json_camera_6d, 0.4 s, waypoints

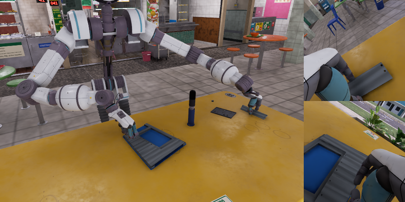R -119 194 1127, 13 87 48, 71 26 -66, 2, tips 24 42 133, 27 75 135, 9 54 93. L 696 69 1433, 4 90 43, -86 25 -45, 18, tips 21 -31 153, 22 -86 155, 9 -54 93. Base. Camera 1458, -3 -91 -42
{"right": {"position": [-0.119, 0.194, 1.127], "rotation": [0.695, -0.423, 0.581, 0.707, 0.259, -0.658], "gripper": 0.002, "thumb": [0.024, 0.042, 0.133], "index": [0.027, 0.075, 0.135], "middle": [0.009, 0.054, 0.093]}, "left": {"position": [0.696, 0.069, 1.433], "rotation": [0.515, 0.347, -0.784, -0.856, 0.254, -0.450], "gripper": 0.018, "thumb": [0.021, -0.031, 0.153], "index": [0.022, -0.086, 0.155], "middle": [0.009, -0.054, 0.093]}, "base": [0.000, 0.000, 0.000]}

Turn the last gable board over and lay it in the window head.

{"right": {"position": [-0.119, 0.194, 1.127], "rotation": [0.695, -0.423, 0.581, 0.707, 0.259, -0.658], "gripper": 0.002, "thumb": [0.024, 0.043, 0.133], "index": [0.026, 0.074, 0.135], "middle": [0.009, 0.054, 0.093]}, "left": {"position": [0.695, 0.070, 1.432], "rotation": [0.511, 0.353, -0.784, -0.858, 0.271, -0.437], "gripper": 0.012, "thumb": [0.021, -0.036, 0.154], "index": [0.023, -0.082, 0.155], "middle": [0.009, -0.055, 0.093]}, "base": [0.000, 0.000, 0.000]}
